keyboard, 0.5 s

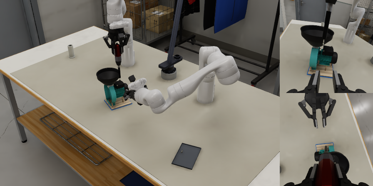R -140 715 1508, -1 100 -1, -94 -1 -35, 30. L -82 906 1423, -39 35 85, 87 -18 47, 24. Camera 1095, -2 54 84, 100 4 0

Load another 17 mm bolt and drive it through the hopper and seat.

R> a31 r34 w25 q25 x11 L> d34 r28 s32 k13 q9 l21 z6
